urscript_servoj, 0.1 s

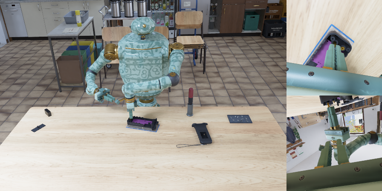R joints -25 39 11 129 -75 45 -91, 373 -209 152, 58 81 -9, -81 58 0, 13. L joints 84 -2 -90 76 -139 105 -34, 466 -75 74, 0 0 -100, -98 -18 0, 2. Torso joints 274. Base. Camera 1987 142 1078, -87 -7 -48, -6 100 -4
servoj([-0.4298, 0.6865, 0.1894, 2.2584, -1.3058, 0.7825, -1.5865]) # right
rq_move(224) # right
servoj([1.4668, -0.0338, -1.5658, 1.3338, -2.4295, 1.8386, -0.5980]) # left
rq_move(250) # left
set_torso([0.274])
set_base([0.000, 0.000, 0.0000])

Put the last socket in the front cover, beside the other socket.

servoj([1.4540, -0.0351, -1.5723, 1.3282, -2.4348, 1.8255, -0.5942]) # left
rq_move(255) # left
set_base([0.000, 0.000, 0.0003])
